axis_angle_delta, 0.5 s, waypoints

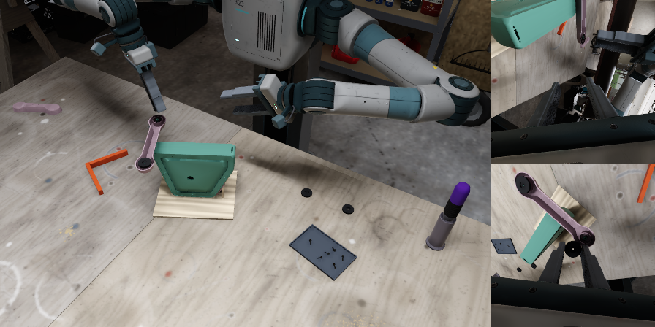R 573 -33 258, 0 30 -96, -50 -83 -25, 31. L 474 136 267, 0 -90 -43, 31 -41 86, 50. Base. Camera 1268 665 976, -61 -37 -70, -53 85 0

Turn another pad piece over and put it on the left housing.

right position: 2.1 -2.6 -1.1; rotation: -1.00 0.00 0.00 16.9; gripper: 2.1
left position: -0.2 0.2 -0.5; rotation: 0.22 -0.83 -0.51 47.9
